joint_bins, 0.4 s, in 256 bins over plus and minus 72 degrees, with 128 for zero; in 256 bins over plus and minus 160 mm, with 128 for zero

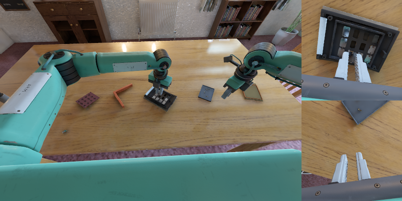R joints 93 77 -95 123 -90 88 13, 455 -389 133, 0 0 -100, 53 -85 0, 18. L joints 84 8 -94 89 -95 85 -133, 547 -75 64, -1 -1 -100, -55 -84 1, 14. Torso joints 550. Base. Head -3 54. Camera 128 -7 570, 58 -3 -81, -5 -100 0

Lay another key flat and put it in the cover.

128 128 128 128 128 128 128 41 126 126 126 124 126 126 121 22 128 128 128 128 128 128
